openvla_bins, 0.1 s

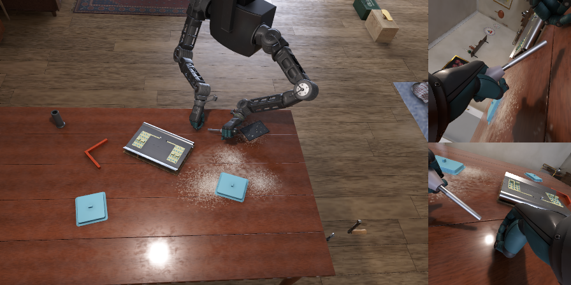R -80 -84 1826, 15 70 70, -53 65 -54, 0, tips 18 37 106, 19 53 108, 6 43 70, -10 40 61. L 68 -2 1720, -12 98 17, 66 -5 75, 0, tips 36 -62 103, 19 -34 72, 5 -34 71, -9 -30 65. Base. Camera 1419, 8 -59 -80

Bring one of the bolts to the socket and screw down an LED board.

128 127 125 128 128 128 0 128 128 128 128 128 128 128 128 126 128 129 127 128 128 128 128 128 128 0 128 128 128 128 128 128 128 128 128 128 128 128 128 128 128
